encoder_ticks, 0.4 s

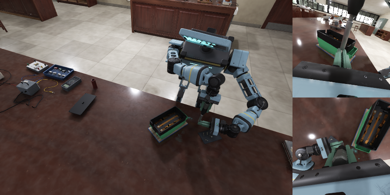R joints 131 -9 -83 58 -94 97 -112, 565 99 286, 21 0 -98, -2 -100 0, 29. L joints 83 42 -65 80 -30 57 -92, 561 107 143, 0 -99 -12, -100 0 0, 4. Torso joints 382. Base. Camera 1265 -17 1009, -65 -26 -72, -39 92 1
3542,1943,1108,2706,981,3148,773,29,2995,2528,1305,2953,1712,2696,1001,4,382,0,0,2048

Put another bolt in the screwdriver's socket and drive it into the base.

3544,1940,1109,2701,982,3149,772,19,2992,2528,1309,2953,1716,2697,998,16,382,0,0,2048
